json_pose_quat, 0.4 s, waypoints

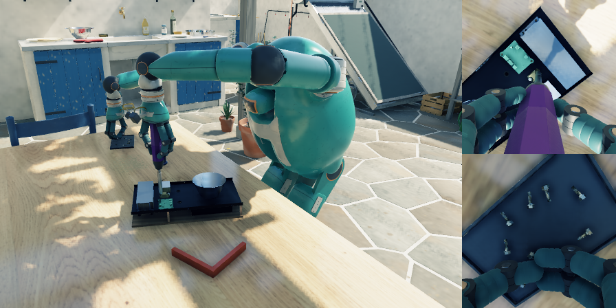R 530 -500 14, 0 0 -100, 81 58 0, 0, tips 0 -5 129, 12 5 130, -12 4 130. L 571 109 186, -1 1 -100, 42 -91 -1, 23, tips 0 20 145, 12 -20 146, -12 -20 146. Base. Camera 892 1031 590, -48 -78 -39, -86 52 1
{"right": {"position": [0.530, -0.500, 0.014], "rotation": [0.001, -0.456, -0.890, -0.002], "gripper": 0.000, "thumb": [0.000, -0.005, 0.129], "index": [0.012, 0.005, 0.130], "middle": [-0.012, 0.004, 0.130]}, "left": {"position": [0.571, 0.109, 0.186], "rotation": [0.006, -0.976, -0.218, 0.003], "gripper": 0.023, "thumb": [0.000, 0.020, 0.145], "index": [0.012, -0.020, 0.146], "middle": [-0.012, -0.020, 0.146]}, "base": [0.000, 0.000, 0.000]}

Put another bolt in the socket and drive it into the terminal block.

{"right": {"rotation": [0.001, -0.452, -0.892, -0.002], "thumb": [0.000, -0.003, 0.128], "index": [0.012, 0.003, 0.129], "middle": [-0.012, 0.003, 0.129]}, "left": {"position": [0.571, 0.109, 0.188], "gripper": 0.008, "thumb": [0.000, 0.005, 0.139], "index": [0.012, -0.008, 0.142], "middle": [-0.012, -0.010, 0.142]}}
